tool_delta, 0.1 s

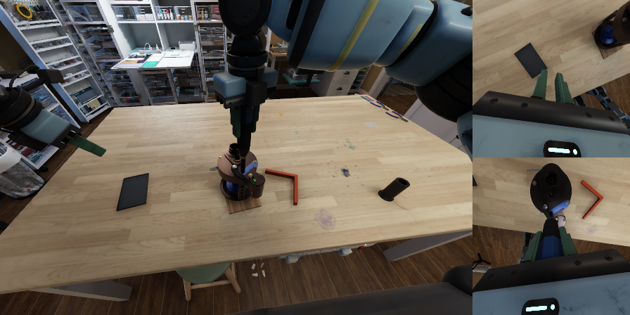R 19 211 306, 1 100 -1, 87 0 49, 32. L -338 252 282, 18 93 33, 88 -1 -48, 17. Base. Head -6 45. Camera 527, 0 71 71, 100 0 0

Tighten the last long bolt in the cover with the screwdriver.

R500500503500500500468 L500500500500500500499
